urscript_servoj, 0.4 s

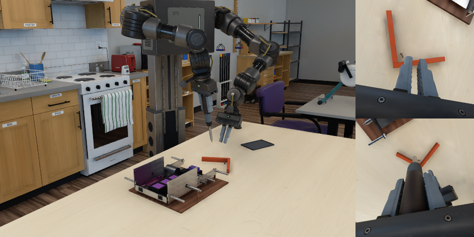R joints 85 27 -100 86 -68 8 54, 541 -157 288, -10 24 -97, -99 -11 7, 30. L joints 63 12 -111 82 -30 -20 -89, 478 -22 107, 16 -44 -88, -85 -52 10, 10. Torso joints 930. Base. Camera 1646 -928 602, -84 48 -26, 50 87 -2
servoj([1.4831, 0.4628, -1.7493, 1.5071, -1.1930, 0.1421, 0.9452]) # right
rq_move(185) # right
servoj([1.0973, 0.2057, -1.9427, 1.4356, -0.5153, -0.3444, -1.5556]) # left
rq_move(232) # left
set_torso([0.930])
set_base([0.000, 0.000, 0.0000])

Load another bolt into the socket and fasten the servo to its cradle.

servoj([1.5404, 0.4155, -1.8610, 1.3822, -1.2353, 0.0852, 0.8710]) # right
rq_move(255) # right
servoj([1.0797, 0.0380, -1.8891, 1.1856, -0.8012, -0.3036, -1.2704]) # left
set_torso([0.931])
set_base([0.000, 0.000, 0.0004])
